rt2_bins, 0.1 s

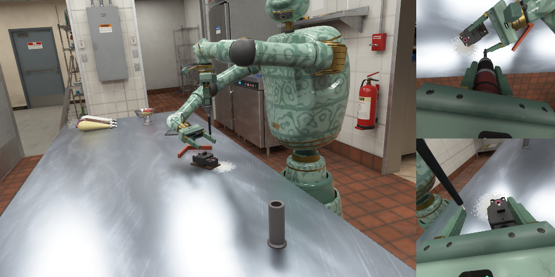R 465 -50 86, -44 83 -33, 88 47 0, 84. L 438 -69 263, 1 0 -100, -29 -96 0, 34. Base. Camera 804 1164 480, -27 -92 -28, -95 30 -8

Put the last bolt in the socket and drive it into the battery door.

0 133 133 122 125 126 128 60 136 132 127 128 128 128 200 128 128 128
